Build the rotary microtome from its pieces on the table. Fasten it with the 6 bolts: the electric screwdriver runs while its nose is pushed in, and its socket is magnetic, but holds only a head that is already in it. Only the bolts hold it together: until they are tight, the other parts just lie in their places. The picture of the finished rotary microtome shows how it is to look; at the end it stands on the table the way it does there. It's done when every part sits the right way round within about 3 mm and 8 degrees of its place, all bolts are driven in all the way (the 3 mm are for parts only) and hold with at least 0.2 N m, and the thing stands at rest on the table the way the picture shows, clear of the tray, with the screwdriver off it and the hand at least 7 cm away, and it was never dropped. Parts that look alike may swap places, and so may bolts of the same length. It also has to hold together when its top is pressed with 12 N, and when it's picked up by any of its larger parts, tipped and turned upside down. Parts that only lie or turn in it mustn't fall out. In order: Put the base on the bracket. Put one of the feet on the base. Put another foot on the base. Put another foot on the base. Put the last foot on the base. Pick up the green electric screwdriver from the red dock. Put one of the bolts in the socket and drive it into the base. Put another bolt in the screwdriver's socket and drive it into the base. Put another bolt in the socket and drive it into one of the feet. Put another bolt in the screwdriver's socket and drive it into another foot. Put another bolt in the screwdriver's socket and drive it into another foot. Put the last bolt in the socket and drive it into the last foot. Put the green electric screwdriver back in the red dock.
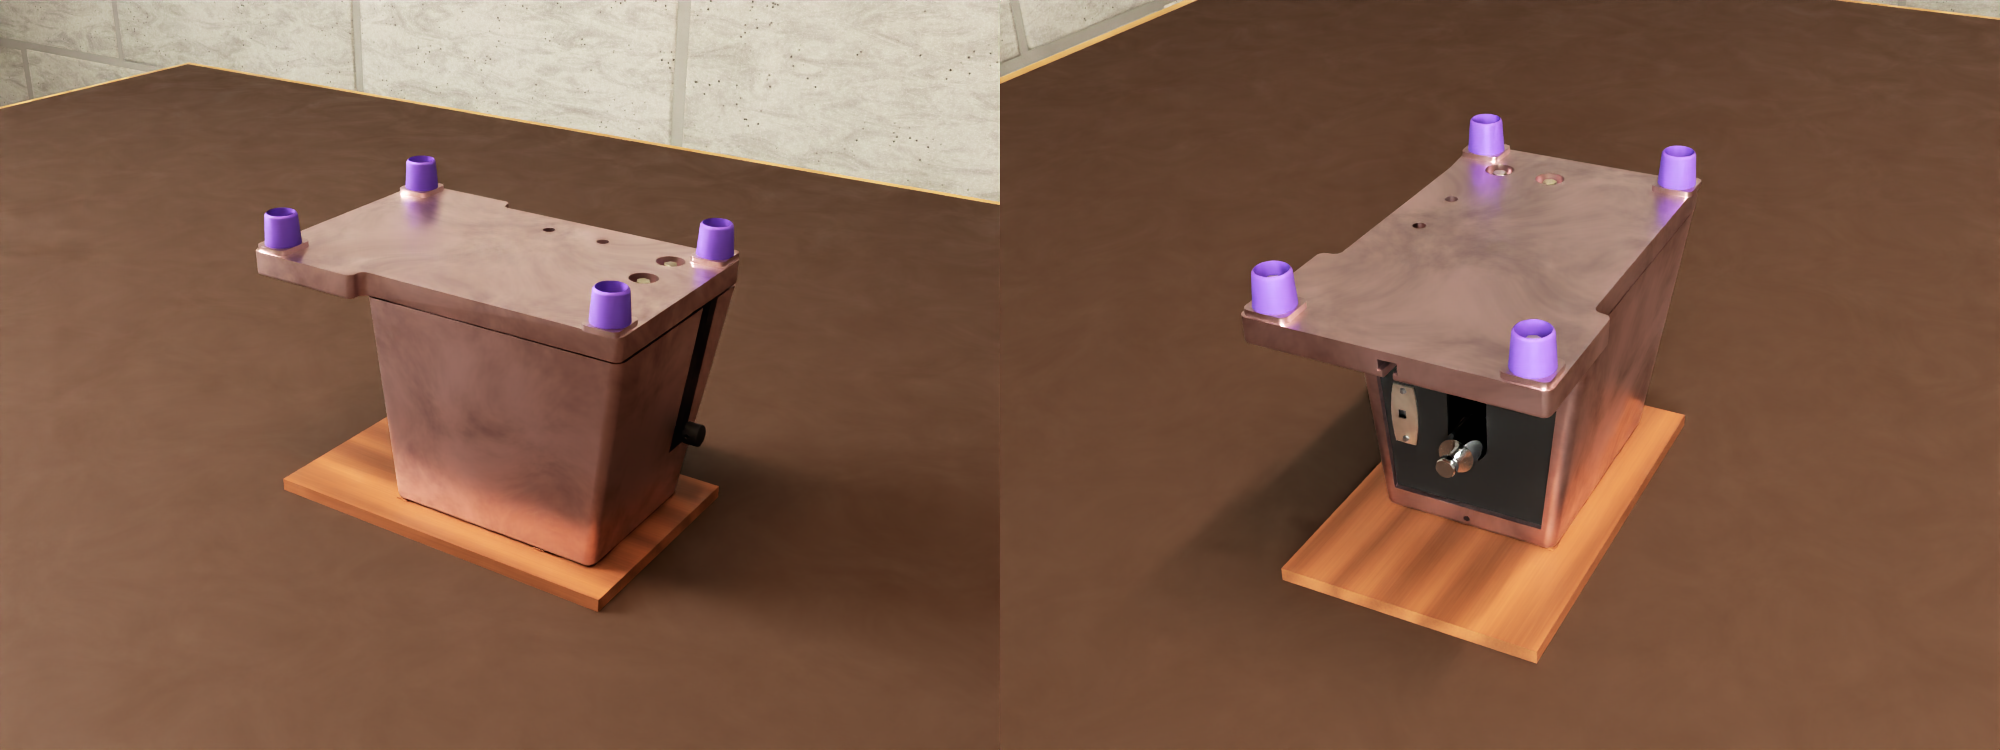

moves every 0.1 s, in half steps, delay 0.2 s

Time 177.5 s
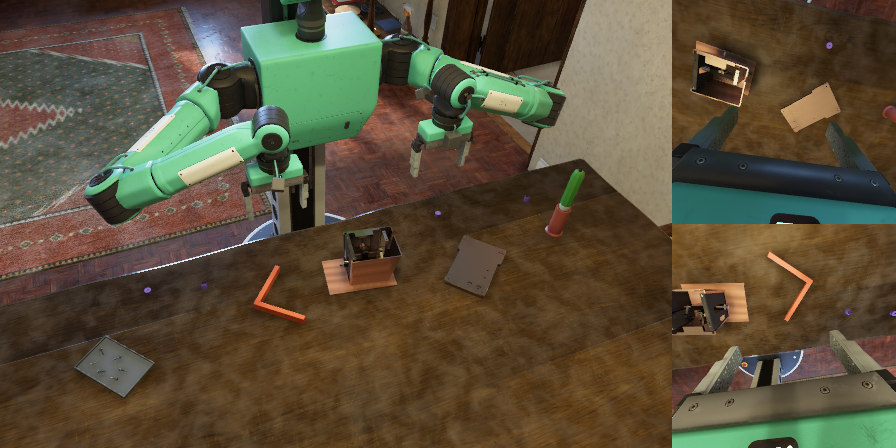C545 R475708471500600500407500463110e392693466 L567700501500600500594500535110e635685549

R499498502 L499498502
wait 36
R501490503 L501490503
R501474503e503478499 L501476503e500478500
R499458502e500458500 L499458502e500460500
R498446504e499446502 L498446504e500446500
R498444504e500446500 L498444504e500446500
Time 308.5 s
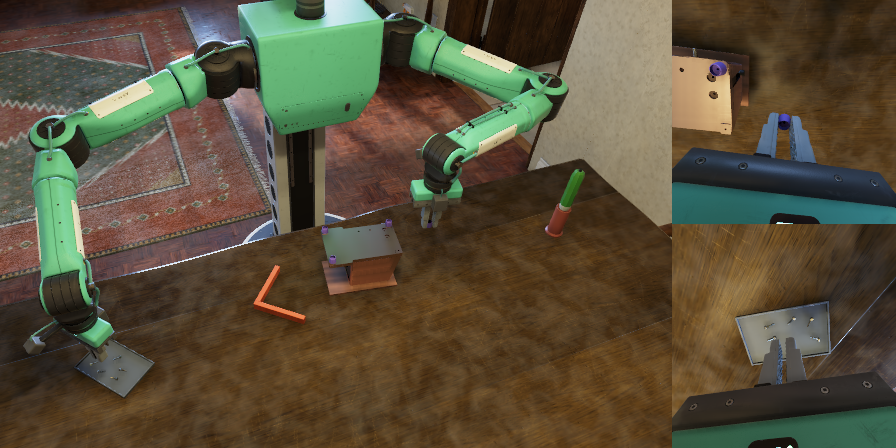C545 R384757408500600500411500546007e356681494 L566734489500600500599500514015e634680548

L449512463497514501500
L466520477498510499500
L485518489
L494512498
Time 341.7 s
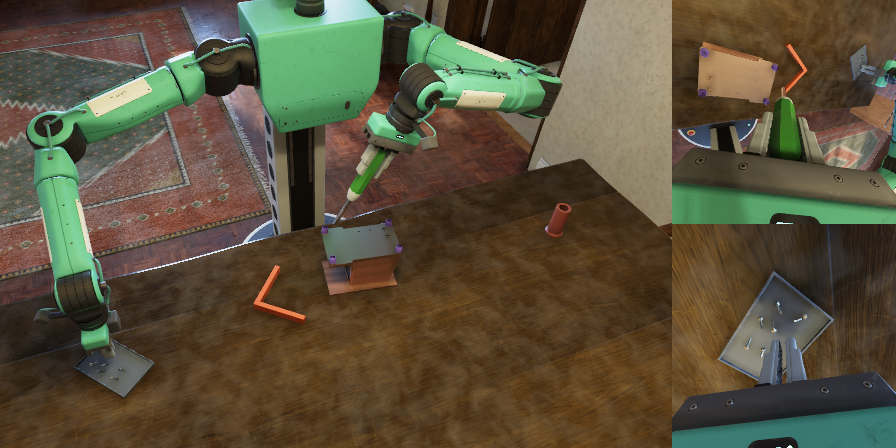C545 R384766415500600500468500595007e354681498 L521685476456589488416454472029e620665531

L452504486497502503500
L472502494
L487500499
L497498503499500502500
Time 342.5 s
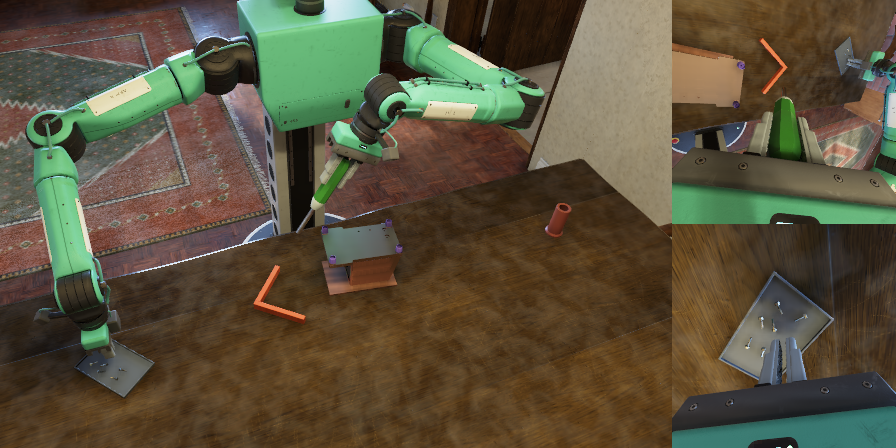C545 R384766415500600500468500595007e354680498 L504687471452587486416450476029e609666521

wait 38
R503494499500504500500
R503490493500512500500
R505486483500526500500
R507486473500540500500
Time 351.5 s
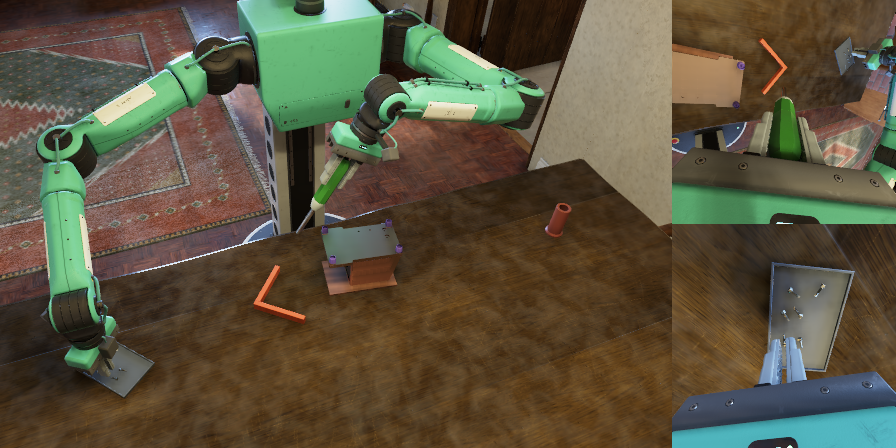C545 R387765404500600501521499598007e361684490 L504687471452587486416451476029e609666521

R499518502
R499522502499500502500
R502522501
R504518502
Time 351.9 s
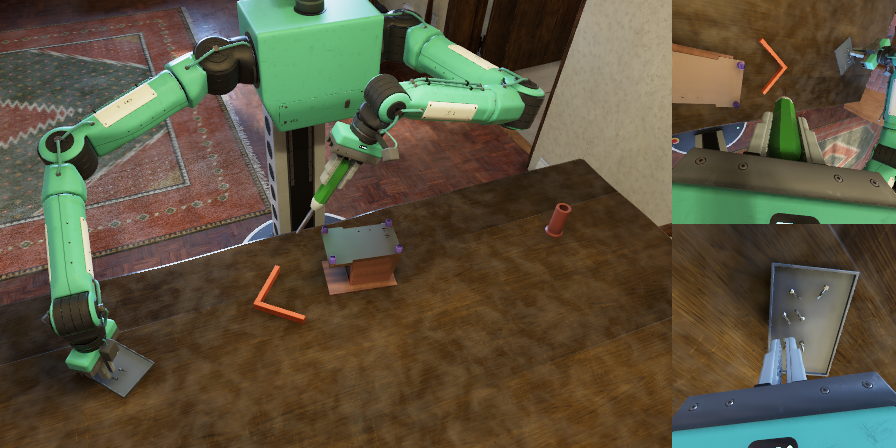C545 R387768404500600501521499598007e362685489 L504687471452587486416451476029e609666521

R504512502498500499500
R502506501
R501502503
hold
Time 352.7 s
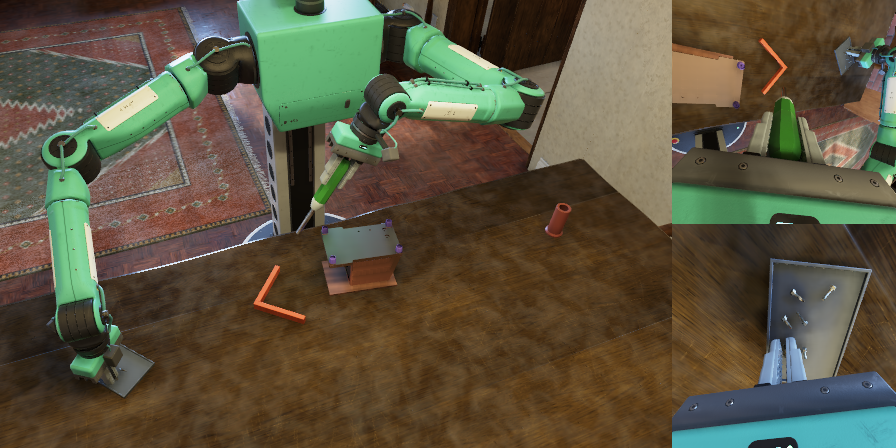C545 R387772403500600500521500598007e363687489 L504687471452587486416450476029e609666521

hold
hold
hold
hold
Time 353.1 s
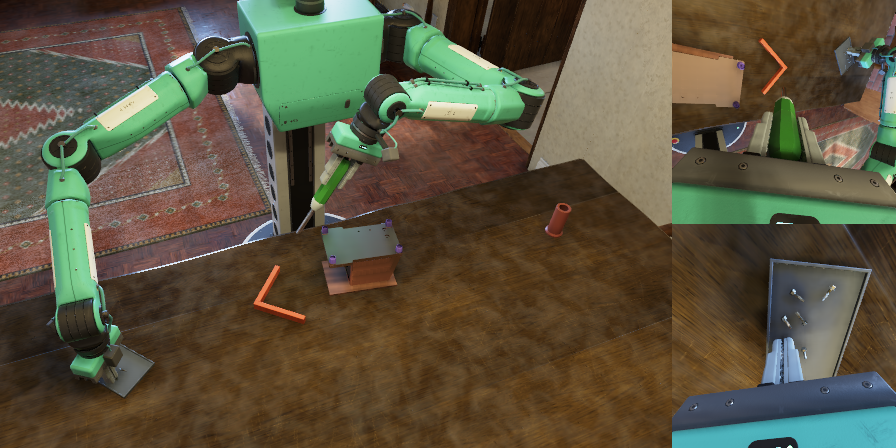C545 R387772403500600500521500598002e363687489 L504687471452587486416450476029e609666521

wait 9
R501496503
R502492501
R503482503
R511468509501498498500
R524456519502496494500
R543448532503494488500
R558446542505492485500
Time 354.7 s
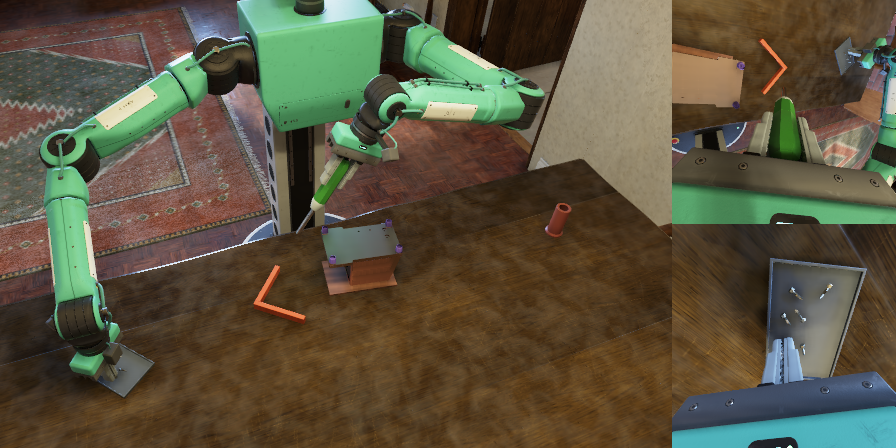C545 R388770404500600500520500598002e362686489 L504687470452587486416451476029e609666521

R572444551504490480500
R581446555505488478500
R582448557506486476500
R582450557505486474500
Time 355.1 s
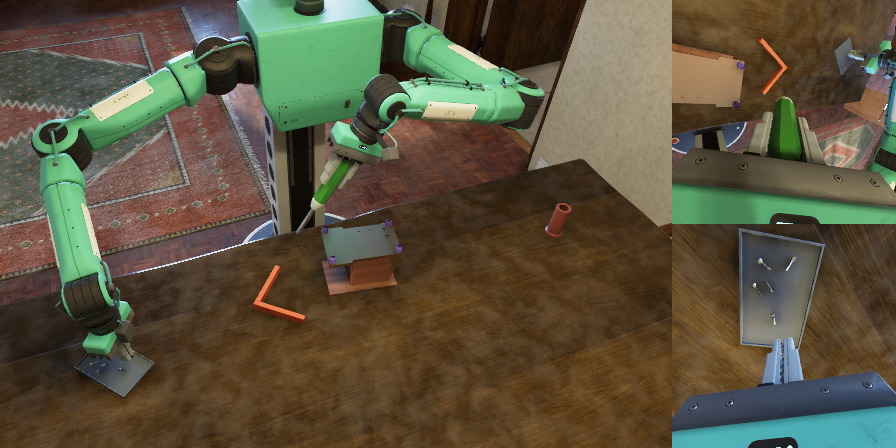C545 R399759411510599503515496599002e357682494 L504687471452587486416450476029e609666521

R579452558505486474500
R577452559505488474500
R579452560502488475500e491486511
R579452558502488475500
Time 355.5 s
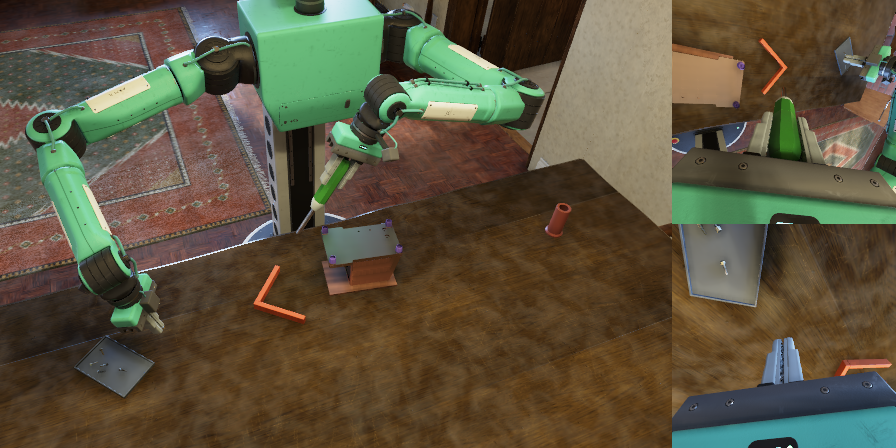C545 R413750421524597507505492600002e354679498 L504687471452587486416450476029e609666521

R582452557502488475500
R580456556503488473500
R581456555501488472500
R583458555500488474500
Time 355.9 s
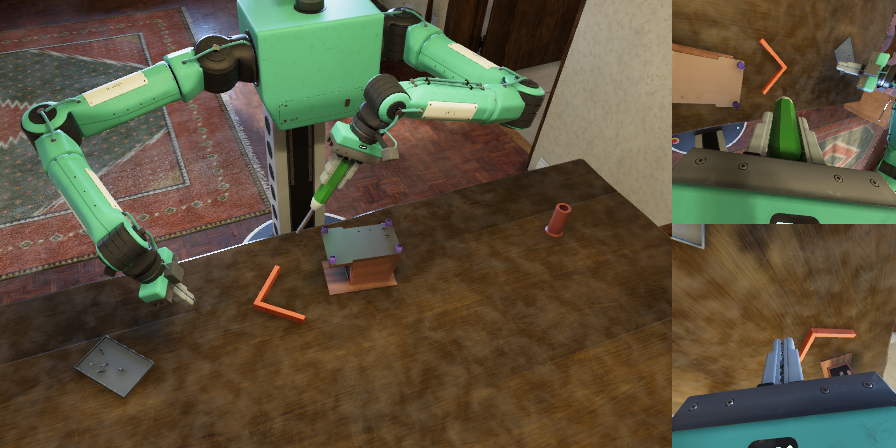C545 R431740435542590512494490599002e351677501 L504687471452587486416450476029e609666521

R584458558500488474500
R586460559499488473500
R586462557499490473500
R587466555499490473500
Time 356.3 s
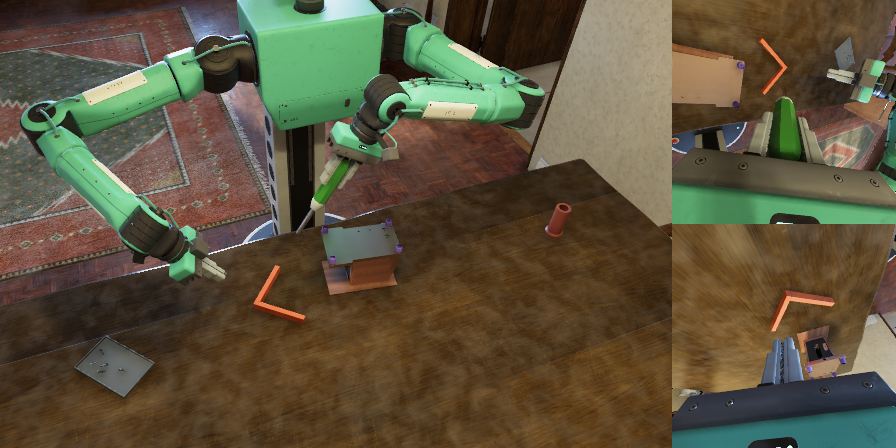C545 R448731446556581516483492598002e351677501 L504687471452587486416451476029e609666521

R586466553498492475500e512510481
R584472552499492478500
R580482546499494482500
R571494537499496487500
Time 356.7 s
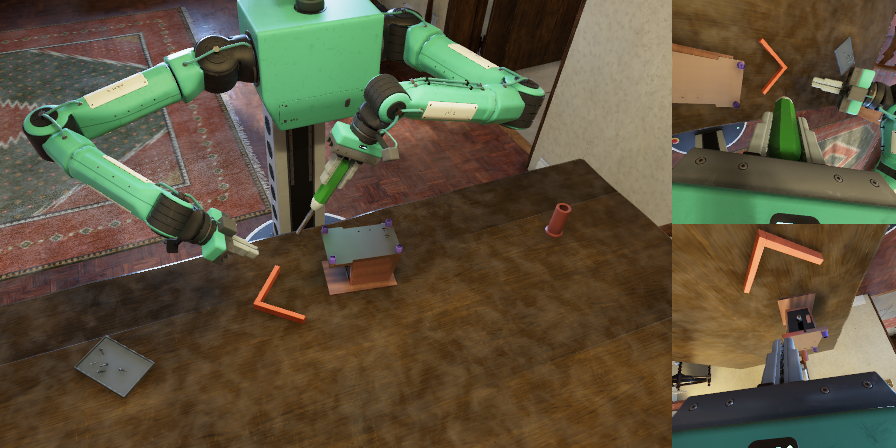C545 R466724457569570520475497597002e352679499 L504687471452587486416451476029e609666521

R553506527499498493500
R536512518
R523510512499500497500
R512506507
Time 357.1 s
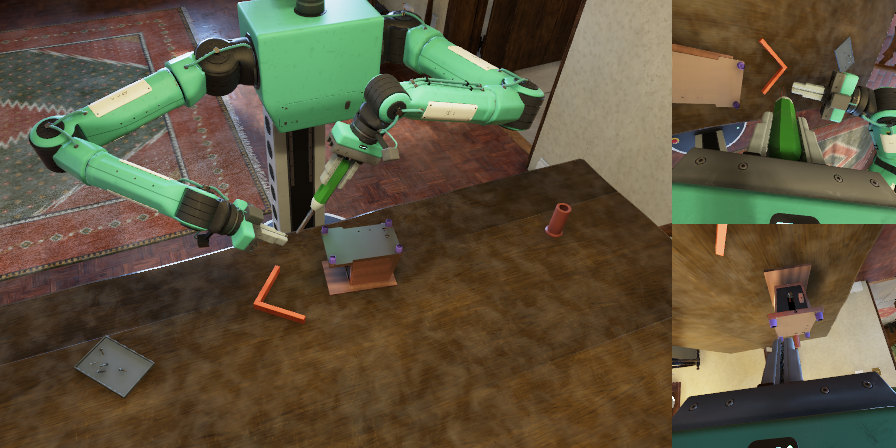C545 R480723464575563522472500596002e357682494 L504687471452587486416450476029e609667521

R505504504
hold
hold
hold
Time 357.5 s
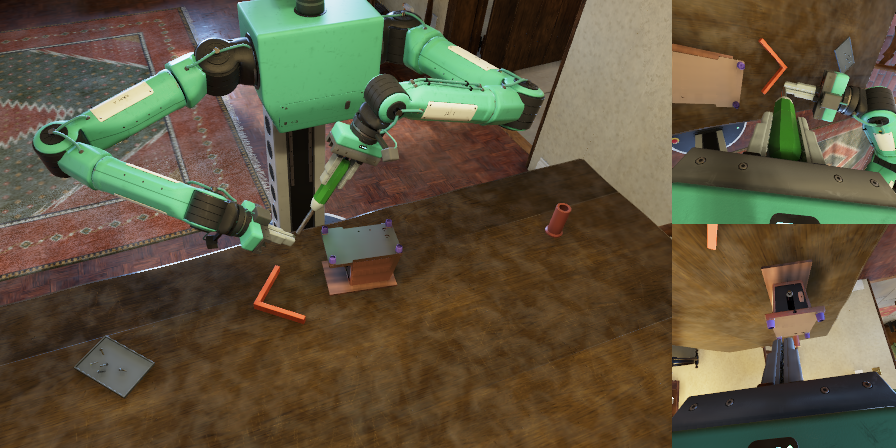C545 R483725465576562522472500596002e358684493 L504687471452587486416451476029e609667521

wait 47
L498498504
L497500503
L495504502
R501496503 L493504501
L495506502
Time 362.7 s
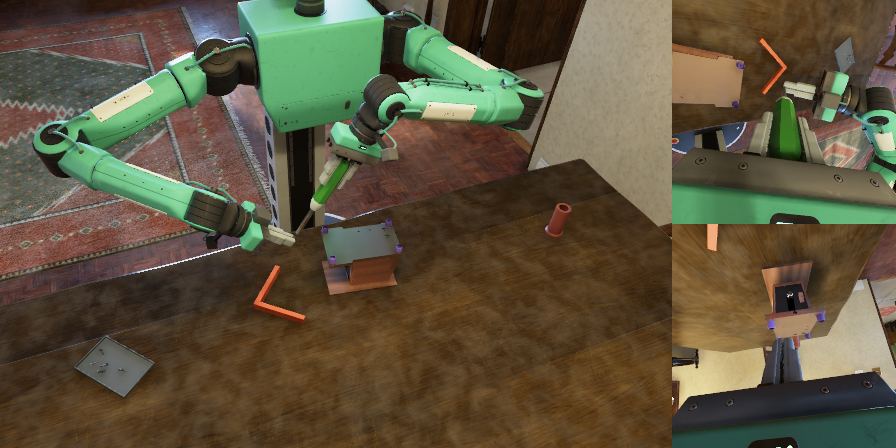C545 R483725465576562522472500596002e358684493 L504687471452587486416451476029e608667521

L495504502
L495506502
L495506502
L495508502
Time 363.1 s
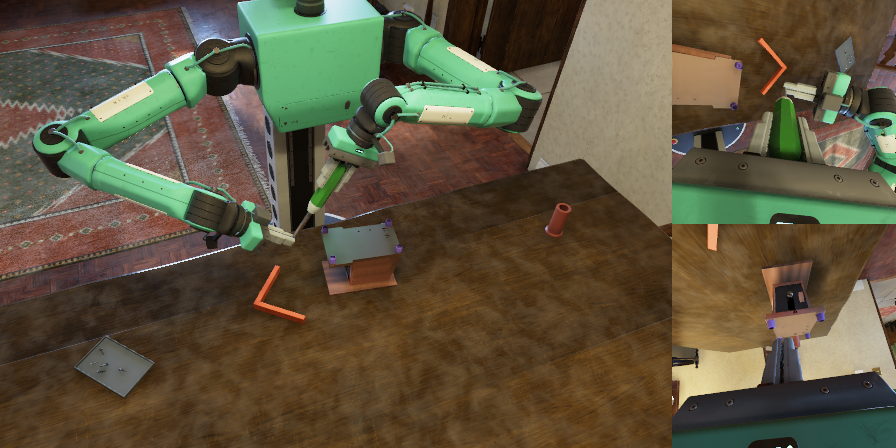C545 R483725465575562522472500596002e358684493 L502689470452587486416451476029e607668520

L495508502
L495508502
hold
L497506503
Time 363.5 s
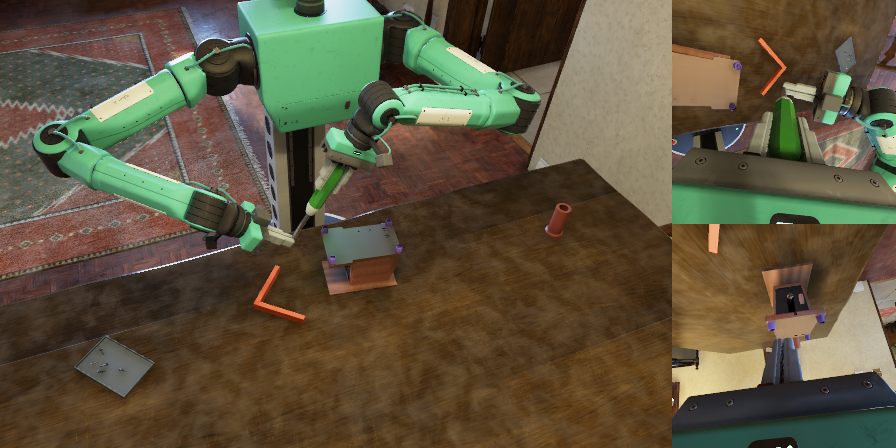C545 R483726465575563521472500596002e358684493 L502690470453587486416451476029e607668520

hold
hold
L498502504
L498500504
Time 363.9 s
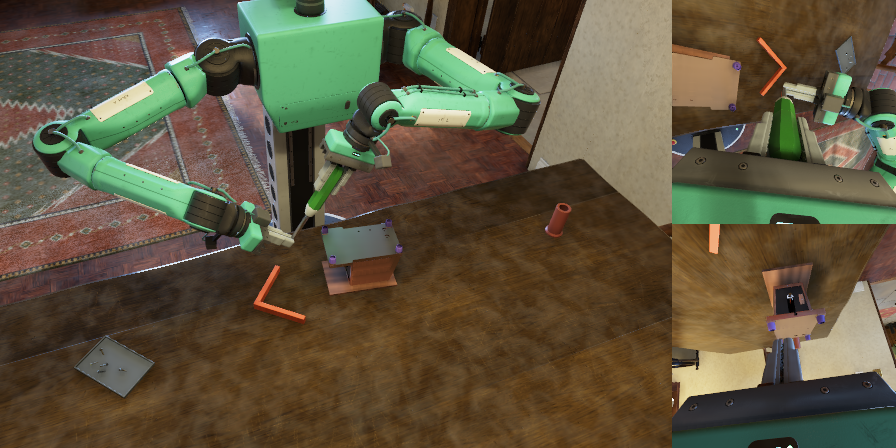C545 R483726465575563521472500596002e358684493 L501691470453587486416451476029e607669520

L500498504
L502496505
L504494506
hold
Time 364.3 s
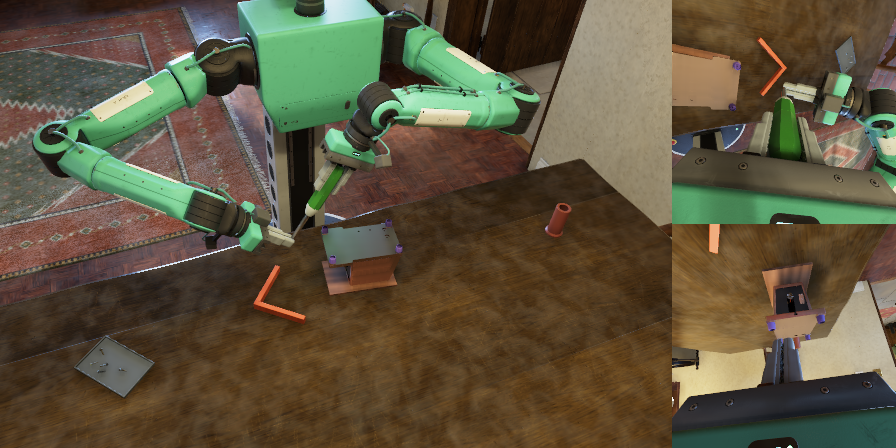C545 R483726465575563521472500596002e358684493 L501691470453587486416451476029e607669520

R503496503500500500500
hold
hold
hold
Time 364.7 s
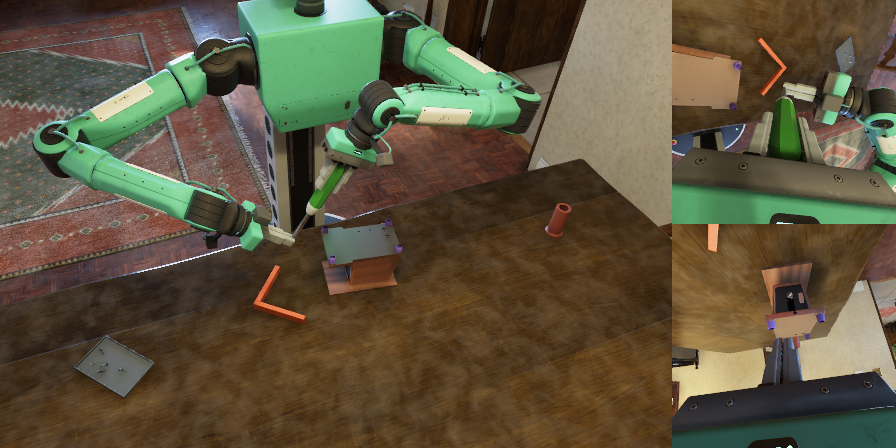C545 R483725465575563522472500596001e358684493 L502690470453587486416451476029e607668520

hold
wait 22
R501498503500500500514
R501498503500500500513
hold
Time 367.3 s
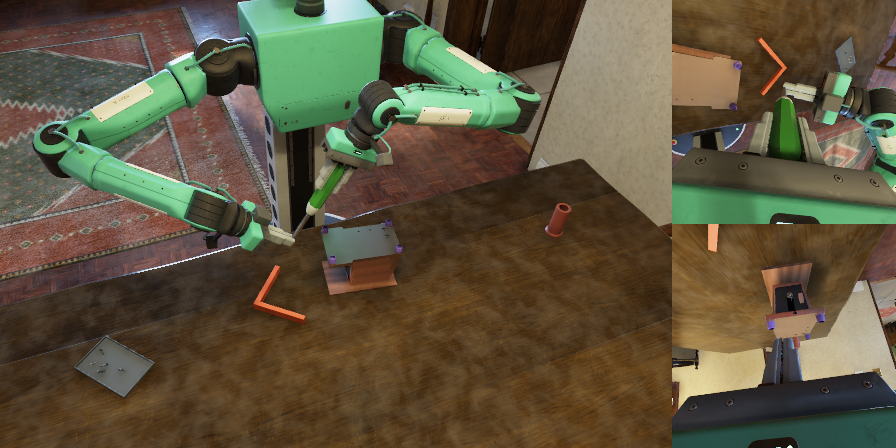C545 R483725465575562522472500596001e358684493 L502690470453587486416451476029e607668520

hold
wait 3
R495494502
R489488500 L503496503
R475484493502502501500 L510492507501500498500
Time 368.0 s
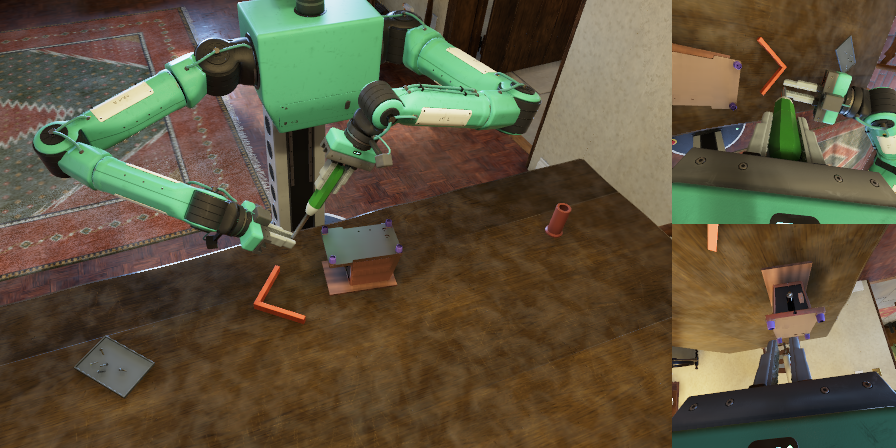C545 R483725465575562522472500596014e358684493 L502690470452587486416450476029e607669520

R457484488507506505500 L523490512501500494500
R437492479516516513500 L540486519502500490500e517476512
R426502470524526521500e478472525 L552484525505500485500
R416514462532536527500 L561486526506500481500
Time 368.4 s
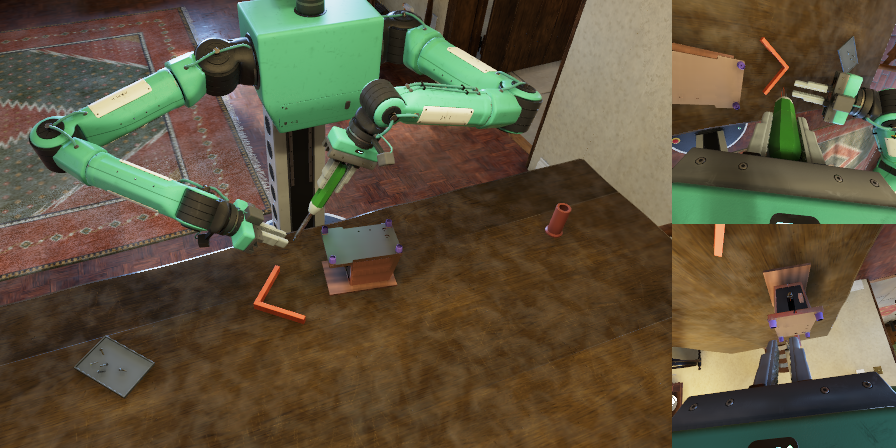C545 R478723464575563522474498597014e355682496 L504690471454588487415452476029e608668521

R411524459539544532500 L562494529508500477500
R410524457541550535500 L561494526507500475500e515466515
R411530459541554537494 L560502528507500475500
R413532460537558536500 L560506528506500476500
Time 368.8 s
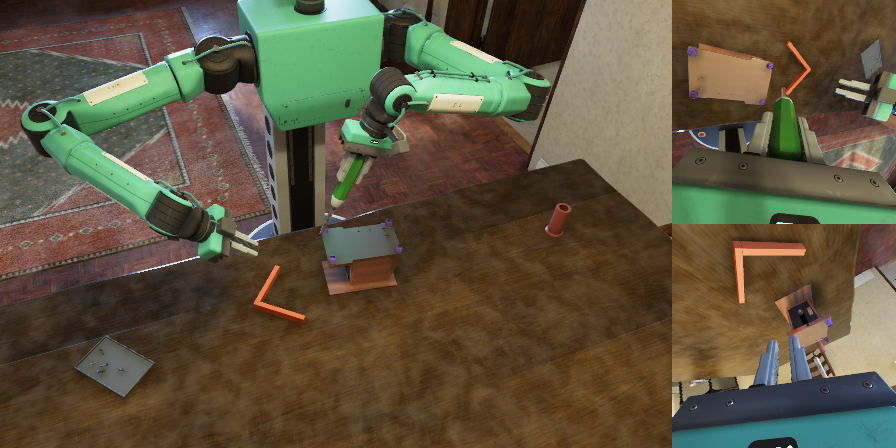C545 R463725457569570519495478597014e350676502 L514688475464593490411463475029e612662524

R416532462535560535500 L562508527508500477500
R416534464533560534500 L562512529508502475500e515482515
R414536463531562535500 L559518525508500477500
R415536461529564534500 L549522523506500481500
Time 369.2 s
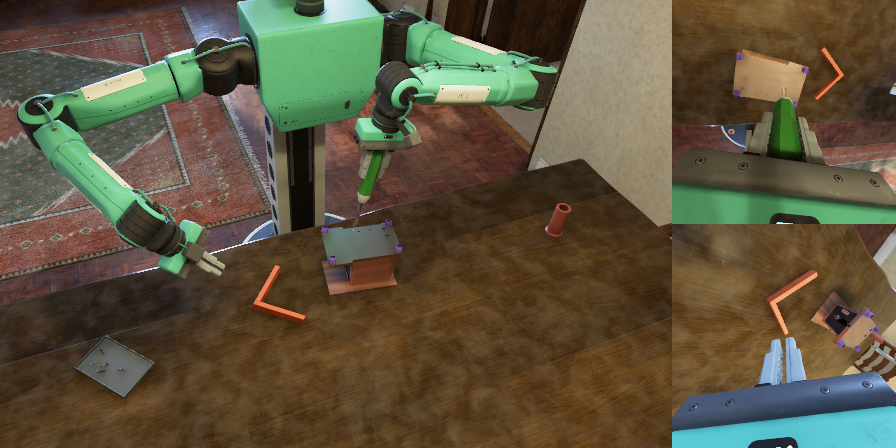C545 R445731448557581516540456580006e348675505 L526689480482598494406481473029e616657528

R416536462525566533500 L540526519504500486500
R415538459523568532500 L527526514502500490500
R415540459520568530500 L516522509
R415542459517570531500 L507514505
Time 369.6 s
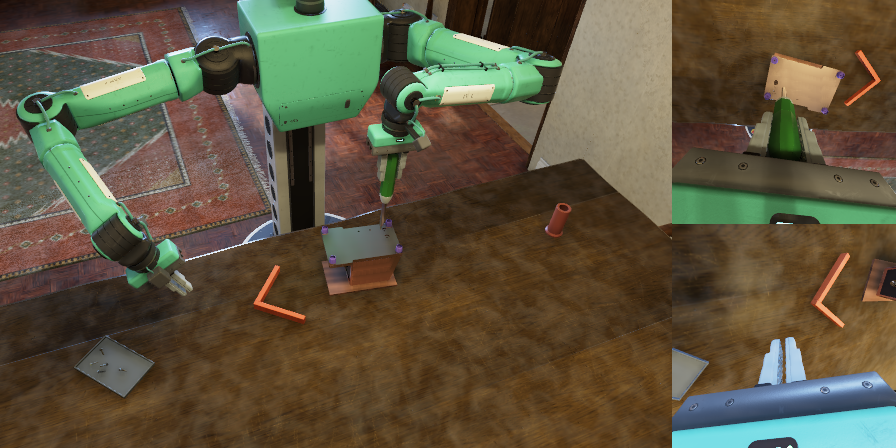C545 R425740438541590512583457536006e348674506 L538695485498600500404498473029e619656531

R415542459515570531500 L503508503
R416540457511572529500e512504483 L503502503
R416540457508572527500
R418540458503572528500
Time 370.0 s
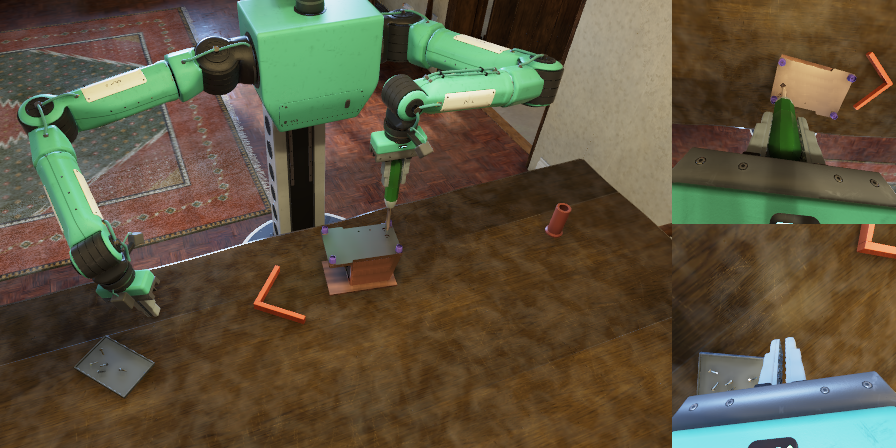C545 R409748430528596508596473491006e348675505 L540698486500600500404500473029e620658531

R421542461502570525500
R424540463499562522500
R429538467498552519500
R446528474496538514500
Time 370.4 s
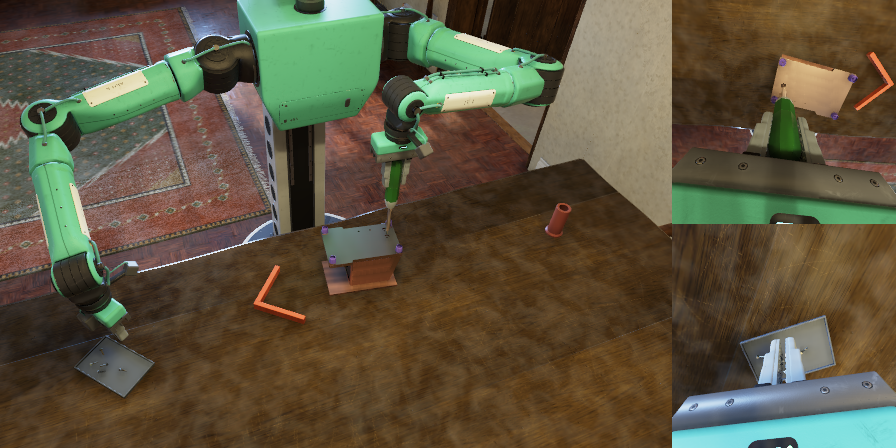C545 R389758420510599503578494438006e351677502 L540699486500600500404500473029e620657532

R466516483497524507500
R484506491498510504500
R494500498
R501498503499500502500
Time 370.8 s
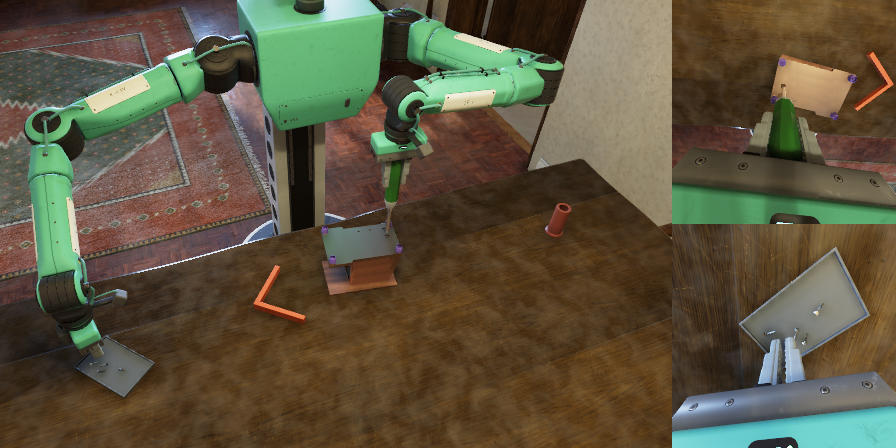C545 R377765414502600501557500418006e353680499 L540699486500600500404500473029e620657532

hold
hold
hold
hold
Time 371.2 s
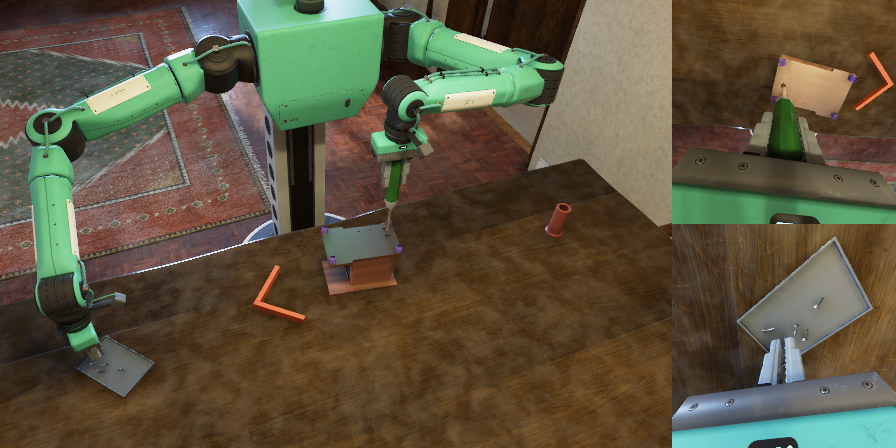C545 R376766413500600501556501417006e353680499 L540699486500600500404500473029e620657532

hold
hold
hold
hold
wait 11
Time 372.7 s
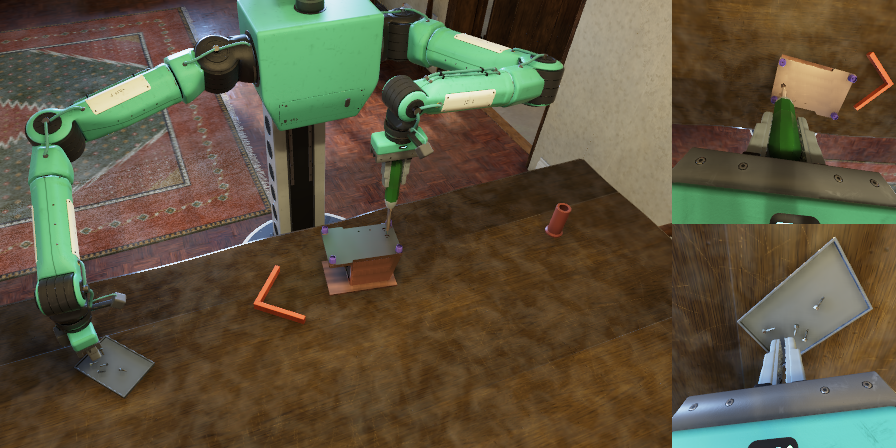C545 R376766413500600501556500417006e353680499 L540699486500600500404500473029e620657532

hold
hold
hold
hold
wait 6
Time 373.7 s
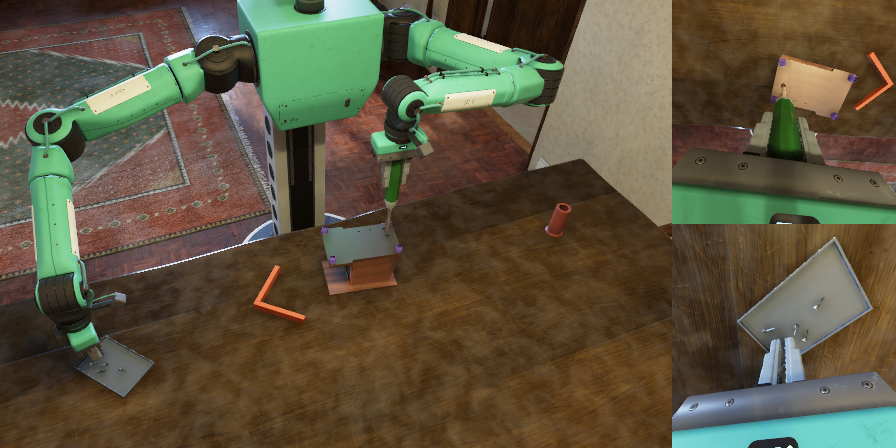C545 R376766413500600501556500417006e353680499 L540699486500600500404500473029e620657532

hold
hold
hold
hold
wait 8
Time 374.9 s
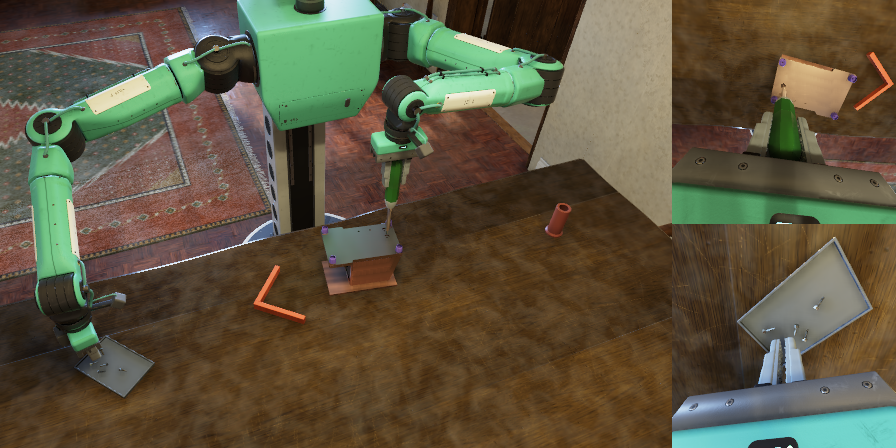C545 R376766413500600501556500417006e353680499 L540699486500600500404500473029e620657532

hold
L501498503
L501502503
L503506503
L503508503
L503508503
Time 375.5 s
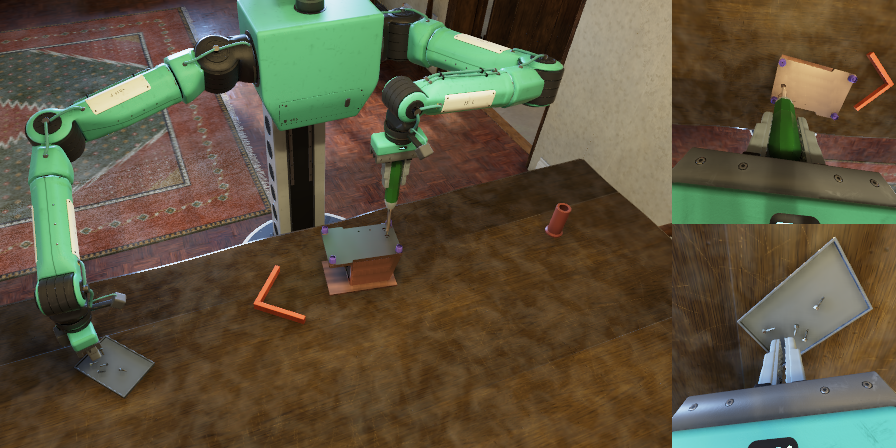C545 R376766413500600501556500417006e353680499 L540699486500600500404500473029e620658532

L503508503
L502506505
L500506504
L501506503
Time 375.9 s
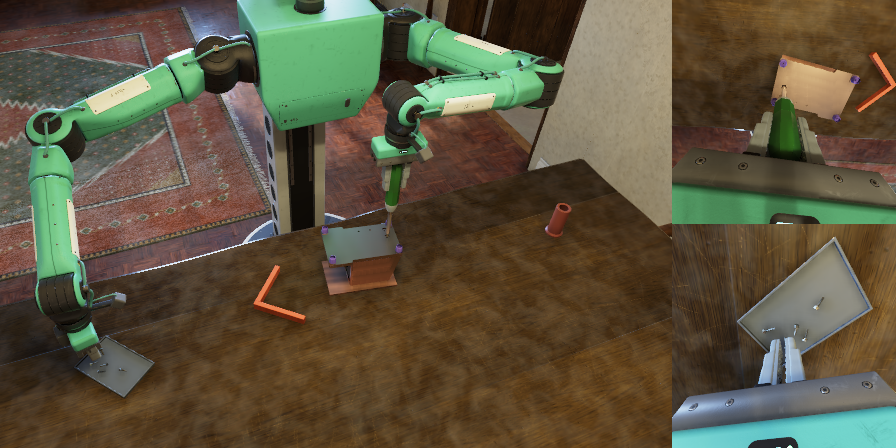C545 R376766413500600501556500417006e353680499 L540702486500600500404500473029e621659532

L501506503
L501506503
L500506504
L500506504
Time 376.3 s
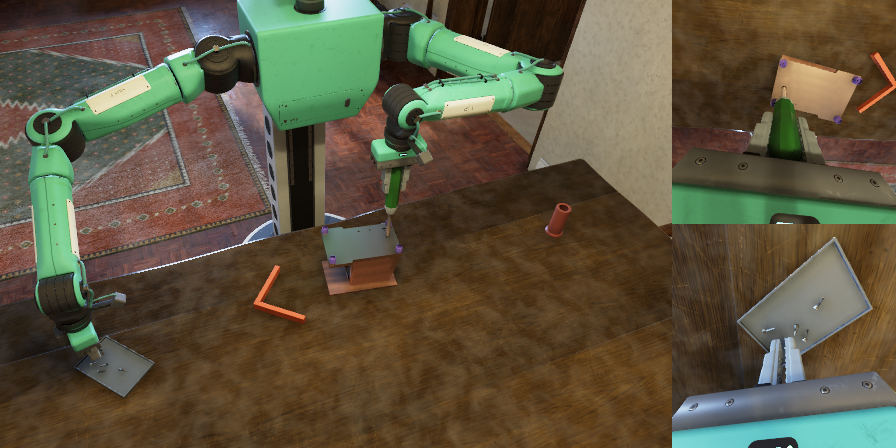C545 R376766413500600501556500417006e353680499 L540704486500600500404500473029e621660532

L500506504
L501496503
hold
hold
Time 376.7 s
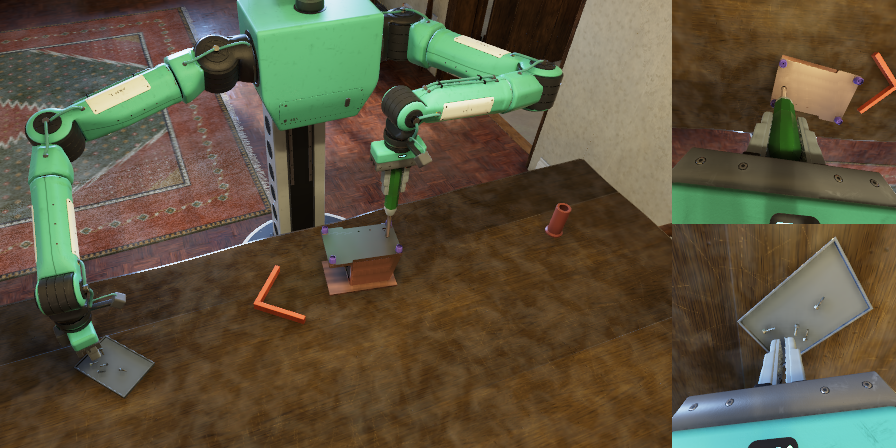C545 R376766413500600501556500417006e353680499 L540705486500600500404500473029e621661532

hold
hold
hold
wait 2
L501500503
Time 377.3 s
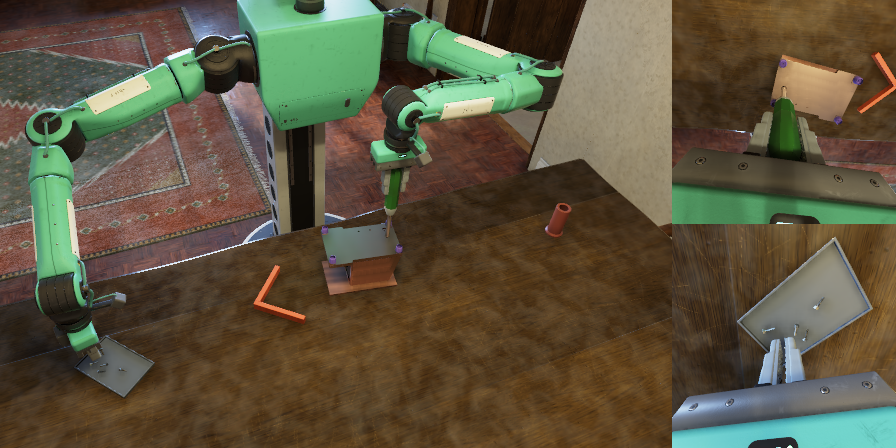C545 R376766413500600501556500417006e353680499 L540705486500600500404500473029e621661532

L501504503
L501508503
L501510503
hold
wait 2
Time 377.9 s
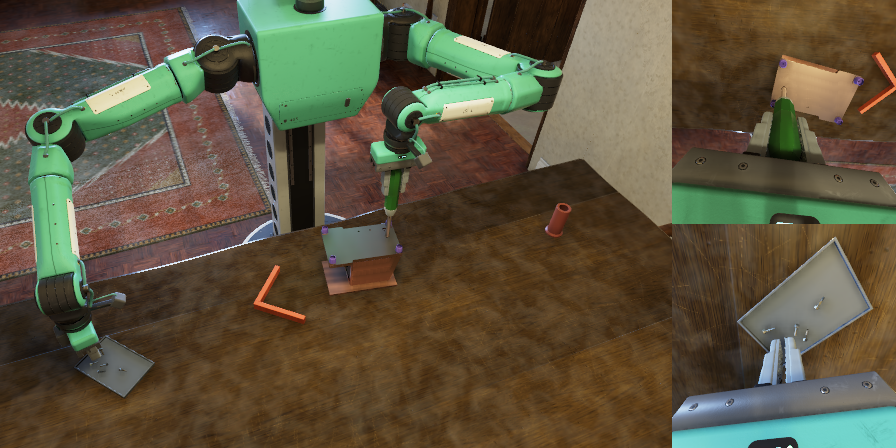C545 R376766413500600501556500417006e353680499 L540705486500600500404500473029e621661532

L501506503
L501508503
hold
hold
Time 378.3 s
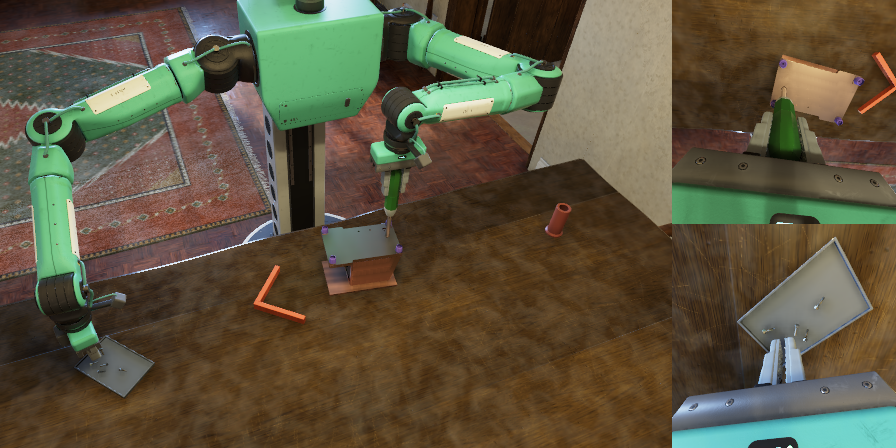C545 R376766413500600501556500417006e353680499 L540706486500600500404500473029e621661532

hold
hold
L501508503
hold
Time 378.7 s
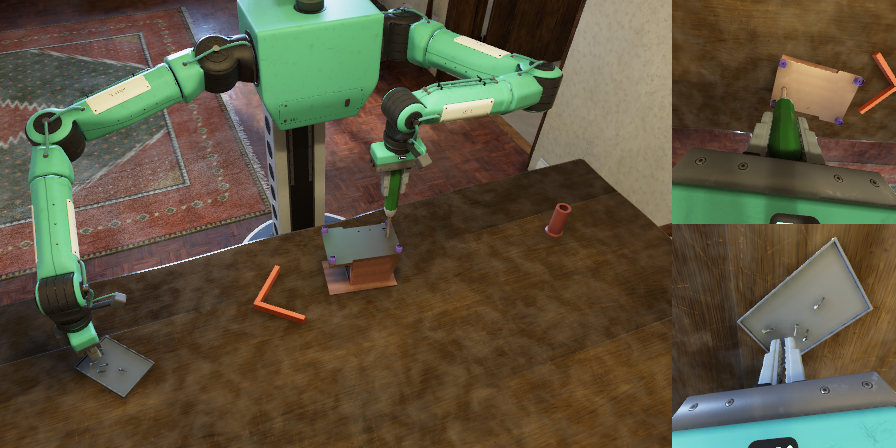C545 R376766413500600501556500417006e353680499 L540706486500600500404500473029e621662532

hold
hold
hold
L501508503
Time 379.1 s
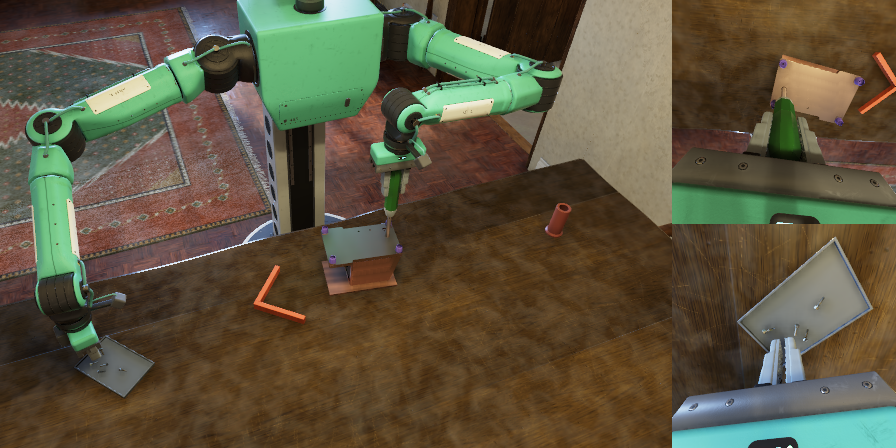C545 R376766413500600501556500417006e353680499 L540706486500600500404500473029e621662532

hold
hold
hold
hold
